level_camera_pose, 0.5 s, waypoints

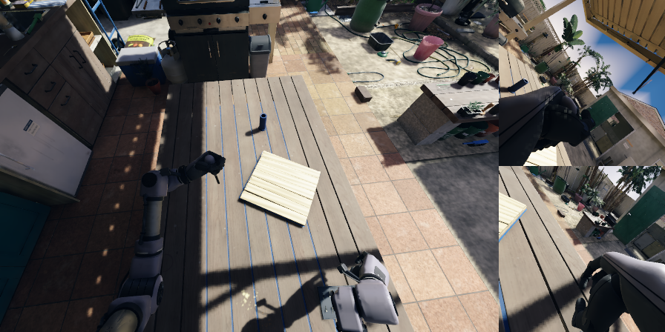R 370 717 7, -1 100 0, 79 0 61, 6, tips 16 32 109, 22 61 110, 5 44 74, -11 40 66, -27 38 59. L -74 509 290, 93 -13 -35, -34 8 -94, 0, tips 36 -61 104, 21 -36 71, 5 -35 70, -11 -31 64, -26 -32 58. Base. Head 0 60. Camera 1578, 0 87 50, 100 0 0
R592679252499600500579500561006t500500500i500500500m500500500r500500500l500500500 L481627322593487465466508406000t500500500i500500500m500500500r500500500l500500500 B500500500 E500500

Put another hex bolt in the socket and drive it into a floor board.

R592679252499600500579501561006r500500499l500500499 L481627322593488464465508407000t499497499i501492485m501491487r499487490l499491491 B426498500
